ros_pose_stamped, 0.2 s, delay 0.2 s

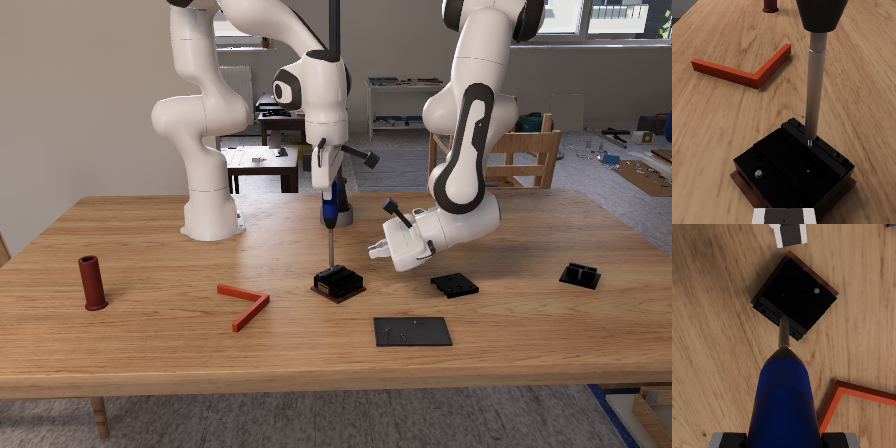R 409 -28 244, -3 4 -100, 98 -18 -3, 35. L 427 70 101, 0 -94 -33, -100 0 0, 0. Camera 1541 -49 631, -92 3 -38, 3 100 0
right_pose: {position: {x: 0.4088, y: -0.0282, z: 0.2436}, orientation: {x: -0.767, y: -0.641, z: 0.000, w: 0.023}}
right_gripper: {position: 0.0345}
left_pose: {position: {x: 0.4268, y: 0.0705, z: 0.1007}, orientation: {x: 0.576, y: -0.577, z: 0.410, w: 0.409}}
left_gripper: {position: 0.0000}

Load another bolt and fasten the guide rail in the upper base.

right_pose: {position: {x: 0.4091, y: -0.0273, z: 0.2416}, orientation: {x: -0.767, y: -0.641, z: 0.001, w: 0.022}}
right_gripper: {position: 0.0000}
left_pose: {position: {x: 0.4268, y: 0.0704, z: 0.1007}, orientation: {x: 0.576, y: -0.577, z: 0.410, w: 0.409}}
left_gripper: {position: 0.0003}
